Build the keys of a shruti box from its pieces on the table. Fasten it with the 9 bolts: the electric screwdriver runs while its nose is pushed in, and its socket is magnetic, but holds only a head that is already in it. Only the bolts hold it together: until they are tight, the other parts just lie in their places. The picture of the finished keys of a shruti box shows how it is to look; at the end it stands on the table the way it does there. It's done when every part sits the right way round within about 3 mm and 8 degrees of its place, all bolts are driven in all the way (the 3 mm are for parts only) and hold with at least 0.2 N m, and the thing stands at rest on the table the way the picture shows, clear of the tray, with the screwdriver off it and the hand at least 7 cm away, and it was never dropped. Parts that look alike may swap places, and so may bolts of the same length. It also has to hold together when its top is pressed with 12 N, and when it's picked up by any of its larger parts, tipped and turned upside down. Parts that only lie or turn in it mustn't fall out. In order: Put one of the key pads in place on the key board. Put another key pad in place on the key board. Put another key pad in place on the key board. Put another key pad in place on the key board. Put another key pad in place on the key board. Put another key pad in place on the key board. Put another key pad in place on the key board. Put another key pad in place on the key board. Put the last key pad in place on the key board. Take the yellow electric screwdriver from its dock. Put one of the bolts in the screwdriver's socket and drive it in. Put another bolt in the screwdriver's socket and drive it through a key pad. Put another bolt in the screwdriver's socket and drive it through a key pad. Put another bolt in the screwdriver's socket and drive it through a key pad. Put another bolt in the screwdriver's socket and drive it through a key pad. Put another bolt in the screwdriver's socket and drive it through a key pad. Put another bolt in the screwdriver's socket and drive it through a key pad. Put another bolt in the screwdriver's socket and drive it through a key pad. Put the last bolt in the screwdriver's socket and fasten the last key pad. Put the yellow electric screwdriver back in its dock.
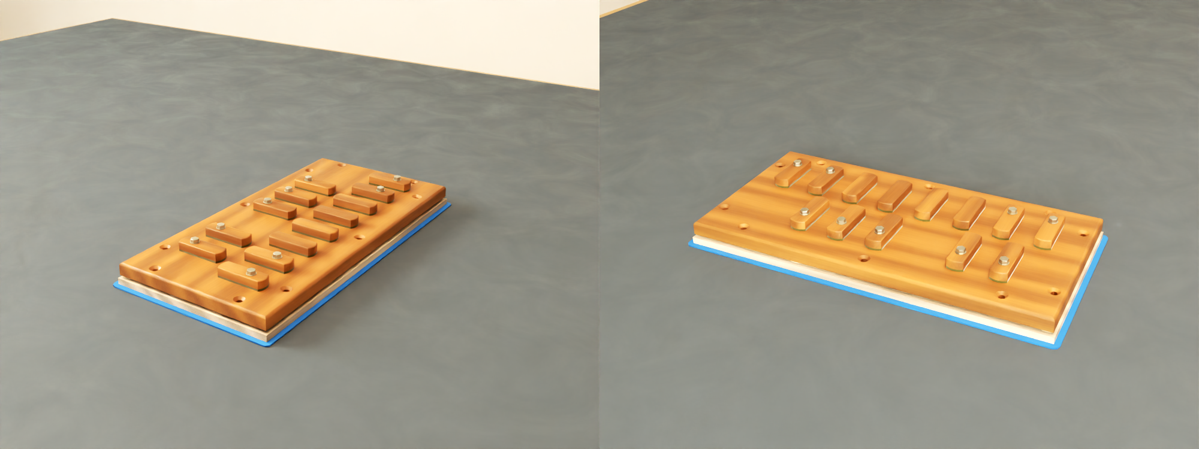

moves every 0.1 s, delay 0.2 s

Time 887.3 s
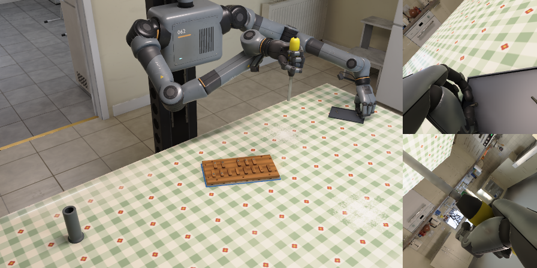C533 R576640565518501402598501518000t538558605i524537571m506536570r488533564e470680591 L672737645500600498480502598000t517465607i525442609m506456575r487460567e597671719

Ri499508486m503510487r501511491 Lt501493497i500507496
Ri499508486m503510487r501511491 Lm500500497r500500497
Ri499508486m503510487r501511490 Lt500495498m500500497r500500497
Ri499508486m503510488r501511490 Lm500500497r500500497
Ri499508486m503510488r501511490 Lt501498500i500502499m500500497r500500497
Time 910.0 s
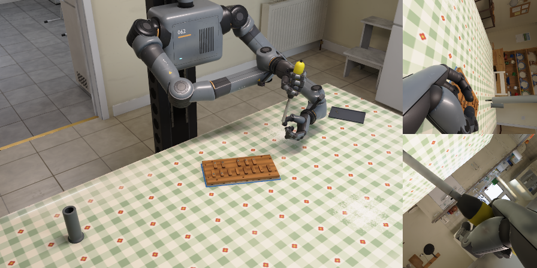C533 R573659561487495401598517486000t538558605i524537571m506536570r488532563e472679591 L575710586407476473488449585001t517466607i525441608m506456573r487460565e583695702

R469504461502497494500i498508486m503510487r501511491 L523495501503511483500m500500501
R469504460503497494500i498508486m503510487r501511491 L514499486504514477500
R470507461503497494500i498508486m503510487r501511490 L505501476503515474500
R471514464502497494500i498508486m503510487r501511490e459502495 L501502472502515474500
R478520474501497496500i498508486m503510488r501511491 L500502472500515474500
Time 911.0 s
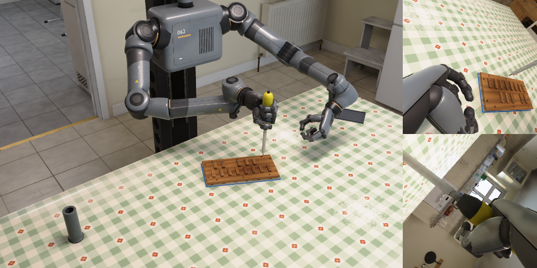C533 R548675530497502400600501497000t538558605i524537571m506536570r488533564e439686586 L588713573415551514488456589001t517467607i525441609m506456575r487460566e591672668

R499517500i498508486m503510487r501511491 L498503475492514475500
R499507500i498508486m503510487r501511491 L498505476490514475500
Ri498508486m503510487r501511491 L499506476488515476500
Ri498508486m503510487r501511491 L499505476487515477500e495495491
Ri498508486m503510488r501511491 L498505477486515478500
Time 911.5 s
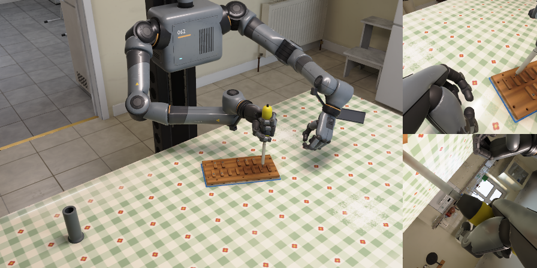C533 R548684530497501400600501497000t538558605i524537571m506536570r488533564e439688588 L590716560453586522498474597001t517467607i525441609m506456575r487460566e586666656

Ri498508486m503510488r501511491 L498506477484515479500
Ri498508486m503510487r501511491 L498507480485513481500
Ri498508486m503510487r501511490 L499506485487511485500
Ri498508486m503510487r501511490 L499504491491507491500
Ri498508486m503510488r501511491
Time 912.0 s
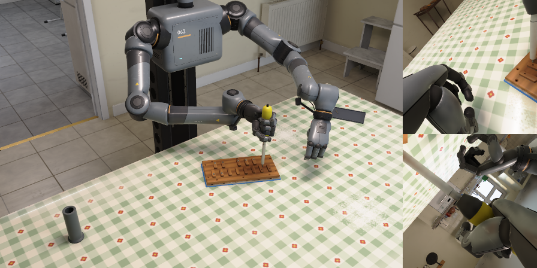C533 R548684530497502400600501497000t538558605i524537571m506536570r488533564e439688588 L591720546493600504519497598001t517467607i525441609m506456575r487460566e584667655

Ri498508486m503510488r501511491 L500500499499500499500
Ri498508486m503510488r501511491
Ri498508486m503510488r501511491
Ri498508486m503510487r501511491
Ri498508486m503510487r501511491
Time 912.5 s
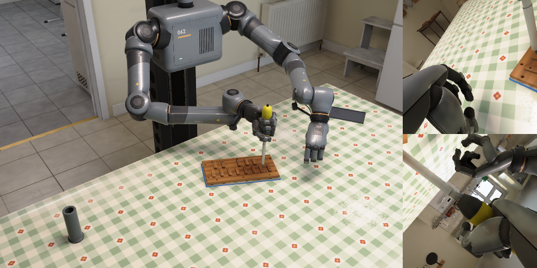C533 R548684530497502400600501497000t538558605i524537571m506536570r488533564e439688588 L592720544499600499523501597001t517467607i525441609m506456575r487460566e584668655

Ri498508486m503510487r501511491
Ri498508486m503510488r501511491
Ri498508486m503510488r501511491
Ri498508486m503510488r501511491
Ri498508486m503510487r501511490
Ri498508486m503510487r501511490
Ri498508486m503510487r501511491
Ri498508486m503510488r501511491
Ri498508486m503510488r501511491
Ri498508486m503510488r501511491
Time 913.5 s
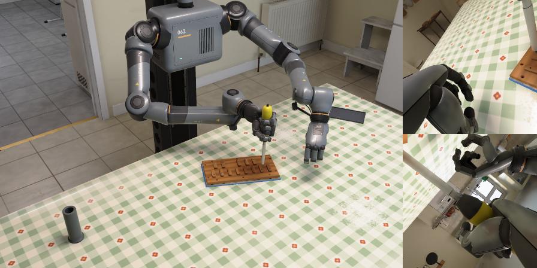C533 R548684530497502400600501497000t538558605i524537571m506536570r488533564e439688588 L592720544499600499523501597001t517467607i525441609m506456575r487460566e584668655

Ri498508486m503510488r501511491
Ri498508486m503510487r501511491
Ri498508486m503510487r501511491
Ri498508486m503510487r501511491
Ri498508486m503510488r501511491
Ri498508486m503510488r501511491
Ri498508486m503510487r501511491
Ri498508486m503510487r501511490
Ri498508486m503510487r501511490
Ri498508486m503510488r501511491
R500500500i498508486m503510488r501511491
R500502501i498508486m503510488r501511491
R499504501i498508486m503510487r501511491
R499504501i498508486m503510487r501511491
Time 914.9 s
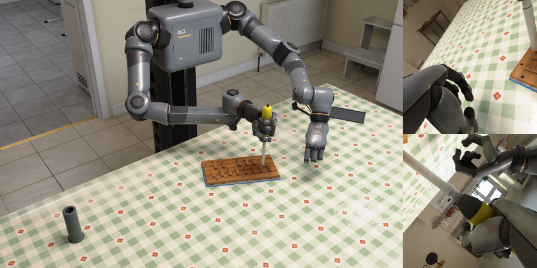C533 R548685530497501400600501497000t538558605i524537571m506536570r488533564e439688588 L592720544499600499523501597001t517467607i525441609m506456575r487460566e584668655

R499504500i498508486m503510488r501511491
R500503500i498508486m503510488r501511491
R500502500i498508486m503510488r501511491
Ri498508486m503510487r501511491
R499500501i498508486m503510487r501511491
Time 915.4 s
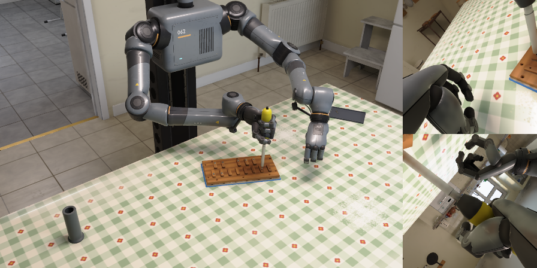C533 R548687530497502400600501497000t538558605i524537571m506536570r488533564e439689589 L592720544499600499523501597001t517467607i525441609m506456575r487460566e584668655

R499500501i498508486m503510487r501511491
R499500500i498508486m503510487r501511491
Ri498508486m503510488r501511490
R499499500i498508486m503510488r501511490
Ri498508486m503510487r501511491
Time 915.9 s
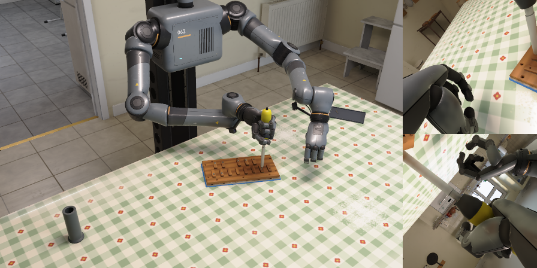C533 R548687530497502400600501497000t538558605i524537571m506536570r488533564e439689589 L592720544499600499523501597001t517467607i525441609m506456575r487460566e584668655

R500500501i498508486m503510487r501511491
Ri498508486m503510488r501511491
R500501501i498508486m503510488r501511491
R500501500i498508486m503510488r501511491
R500502500i498508486m503510487r501511491
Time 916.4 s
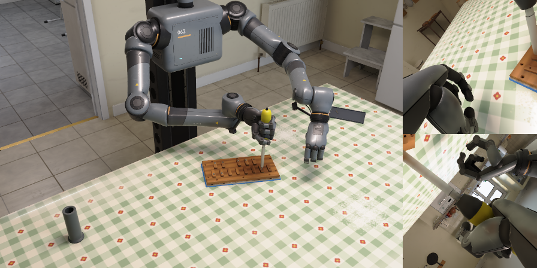C533 R548688530497501400600501497000t538558605i524537571m506536570r488533564e438689589 L592720544499600499523501597001t517467607i525441609m506456575r487460566e584668655

R500501500i498508486m503510487r501511491
R500501500i498508486m503510487r501511491
R500501500i498508486m503510487r501511491
Ri498508486m503510487r501511491
Ri498508486m503510487r501511491
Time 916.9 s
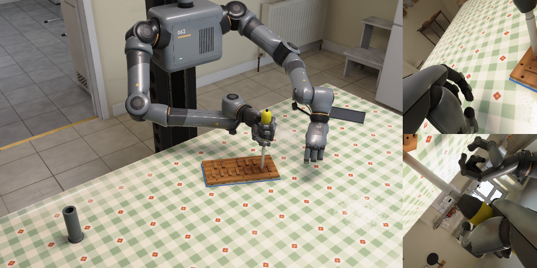C533 R548689530497502400600501497000t538558605i524537571m506536570r488533564e439689589 L592720544499600499523501597001t517467607i525441609m506456575r487460566e584668655

Ri498508486m503510488r501511490
Ri498508486m503510488r501511490
Ri498508486m503510487r501511491
Ri498508486m503510487r501511491
Ri498508486m503510488r501511491
Ri498508486m503510488r501511491
Ri498508486m503510488r501511491
Ri498508486m503510487r501511491
Ri498508486m503510487r501511491
Ri498508486m503510487r501511491
Ri498508486m503510487r501511490
Ri498508486m503510487r501511490
Ri498508486m503510487r501511491
Ri498508486m503510488r501511491
Ri498508486m503510488r501511491
R500501501i498508486m503510488r501511491
R500503501i498508486m503510488r501511491
R500505500i498508486m503510488r501511491
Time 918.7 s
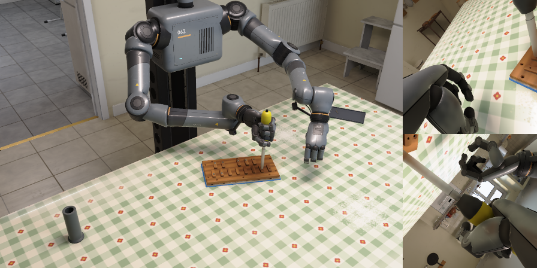C533 R548689530497502400600501497000t538558605i524537571m506536570r488533564e439690589 L592720544499600499523501597001t517467607i525441609m506456575r487460566e584668655

R500506500i498508486m503510487r501511491
Ri498508486m503510487r501511491
R500505500i498508486m503510487r501511491
Ri498508486m503510487r501511491
R500505500i498508486m503510487r501511491 L500500500
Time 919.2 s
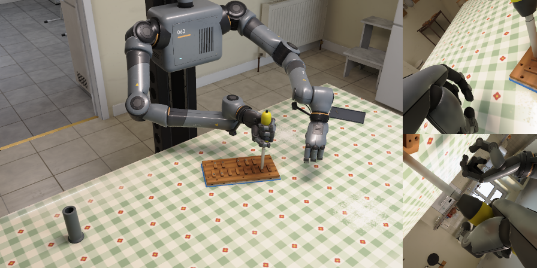C533 R548690530497502400600501497000t538558605i524537571m506536570r488533564e439690589 L592720544499600499523501597001t517467607i525441609m506456575r487460566e584668655

Ri498508486m503510488r501511491
R500505501i498508486m503510488r501511491
Ri498508486m503510487r501511490
Ri498508486m503510487r502511490
R500505500i498508486m503510487r502511491
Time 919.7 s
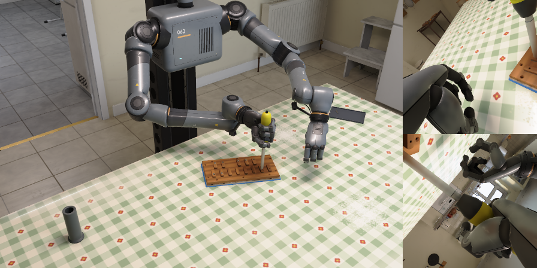C533 R548690530497502400600501497000t538558605i524537571m506536570r488533564e439690590 L592720544499600499523501597001t517467607i525441609m506456575r487460566e584668655

Ri498508486m503510488r501511491
R500505500i498508486m503510488r501511491
Ri498508486m503510488r501511491
R500505501i498508486m503510488r501511491
Ri498508486m503510487r501511491
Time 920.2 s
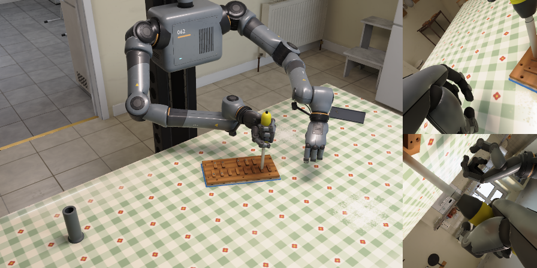C533 R548690530497502400600501497000t538558605i524537571m506536570r488533563e439690590 L592720544499600499523501597001t517467607i525441609m506456575r487460566e584668655

R500505501i498508486m503510487r501511491
Ri498508486m503510487r501511491
R500506500i498508486m503510488r501511491
Ri498508486m503510488r501511491
Ri498508486m503510487r501511491
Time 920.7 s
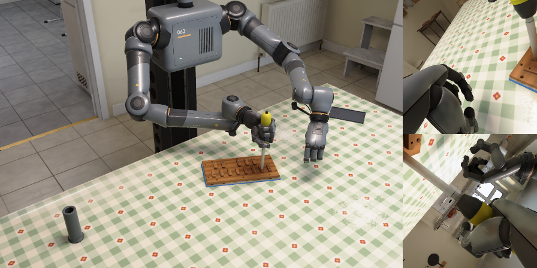C533 R548691530497502400600501497000t538558605i524537571m506536570r488533564e439690590 L592720544499600499523501597001t517467607i525441609m506456575r487460566e584668655

Ri498508486m503510487r501511491
Ri498508486m503510487r501511491
Ri498508486m503510488r501511491
R500505501i498508486m503510488r501511491
Ri498508486m503510487r501511491
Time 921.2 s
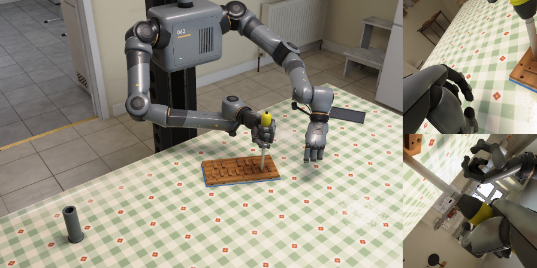C533 R548691530497502400600501497000t538558605i524537571m506536570r488533564e439690590 L592720544499600499523501597001t517467607i525441609m506456575r487460566e584668655

Ri498508486m503510487r501511491
R500506500i498508486m503510487r501511491
Ri498508486m503510487r501511491
Ri498508486m503510487r501511491
Ri498508486m503510488r501511491
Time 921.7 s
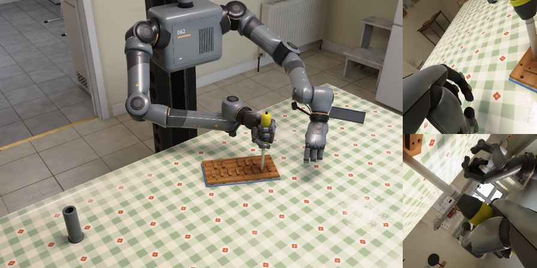C533 R548691530497502400600501497000t538558605i524537571m506536570r488533564e439690590 L592720544499600499523501597001t517467607i525441609m506456575r487460566e584668655

Ri498508486m503510488r501511491
Ri498508486m503510487r501511491
Ri498508486m503510487r502511491
R500506501i498508486m503510487r502511491
Ri498508486m503510487r502511491
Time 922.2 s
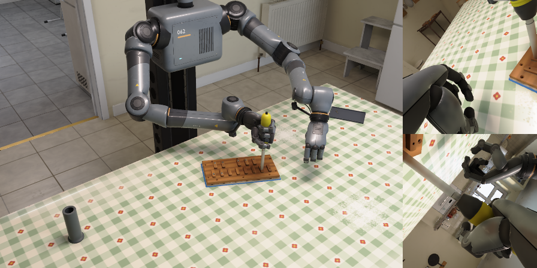C533 R548691530497502400600501497000t538558605i524537571m506536570r488533564e439690590 L592720544499600499523501597001t517467607i525441609m506456575r487460566e584668655

Ri498508486m503510487r502511491
R500505500i498508486m503510488r502511491
Ri498508486m503510488r502511491
Ri498508486m503510487r502511491
R500506500i498507486m503510487r502511490
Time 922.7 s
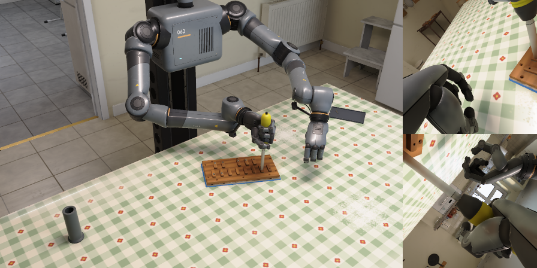C533 R548691530497502400600501497000t538558605i524537571m506536570r488533564e438690590 L592720544499600499523501597001t517467607i525441609m506456575r487460566e584668655

Ri498507486m503510487r502511490
Ri498507486m503510487r502511490
Ri498507486m503510487r502511490
Ri498508486m503510487r502511490
Ri498508486m503510487r502511490
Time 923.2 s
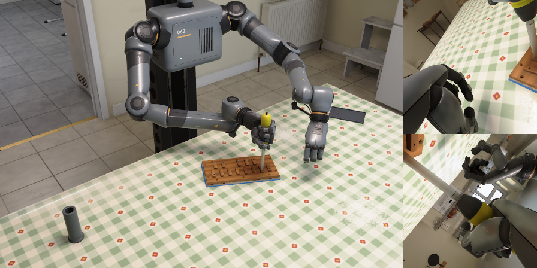C533 R548692530497502400600501497000t538558605i524537571m506536570r488533563e439690590 L592720544499600499523501597001t517467607i525441609m506456575r487460566e584668655

Ri498507486m503510487r502511490
Ri498507486m503510487r502511491e520552565
Ri498507486m503510487r502511491
Ri498508486m503510487r502511491
Ri498507486m503510487r502511490
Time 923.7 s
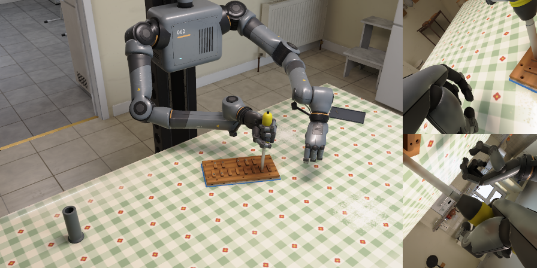C533 R548692530498503400600501498000t538558605i524537571m506536570r487533564e443702604 L591720544499600499523501597001t517467607i525441609m506456575r487460566e584668655

Ri498507486m503510487r502511490
Ri498507486m503510487r502511491
Ri498507486m503510487r502511491
Ri498507486m503510487r502511491
Ri498507486m503510487r502511491
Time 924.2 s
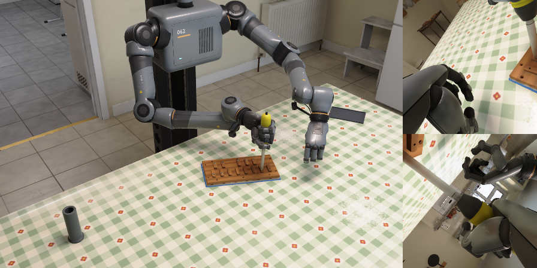C533 R548692530497502400600501497000t538558605i524537570m506536570r488533563e444703606 L592720544499600499523501597001t517467607i525441609m506456575r487460566e584668655

Ri498507486m503510487r502511491
Ri498507486m503510488r502511491
Ri498507486m503510488r502511491
Ri498507486m503510488r502511491
Ri498507486m503510488r502511491
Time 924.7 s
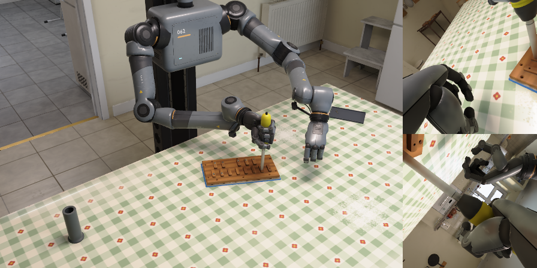C533 R548692530497502400600501497000t538558605i524537570m506536570r488533563e444703606 L592720544499600499523501597001t517467607i525441609m506456575r487460566e584668655

Ri498507486m503510488r502511491
Ri498507486m503510488r502511491
Ri498507486m503510488r502511491
Ri498507486m503510488r502511491
Ri498507486m503510488r502511491
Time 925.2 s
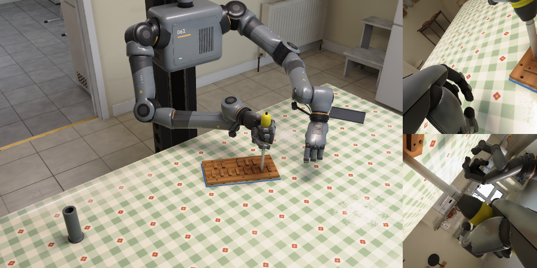C533 R548692530497502400600501497000t538558605i524537570m506536570r488533563e444703606 L592720544499600499523501597001t517467607i525441609m506456575r487460566e584668655

Ri498507486m503510488r502511491
Ri498507486m503510488r502511491
Ri498507486m503510488r502511491
Ri498507486m503510488r502511491
Ri498507486m503510488r502511491
